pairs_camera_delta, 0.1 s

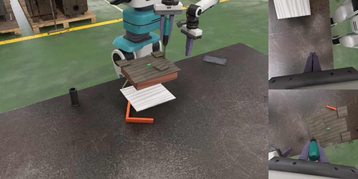R 158 -269 1199, 0 81 58, -100 4 -6, 27. L 326 -218 1429, 1 80 60, -48 -52 71, 2. Base. Camera 802, 0 -81 -59

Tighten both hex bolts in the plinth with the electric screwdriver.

R: position x=-2 y=+2 z=+0 rotation rx=+0.4 ry=-21.3 rz=-15.7 grip=-10 | L: position x=+0 y=+0 z=-1 grip=-2 | base forward=+0 left=+0 turn_left=+0.0
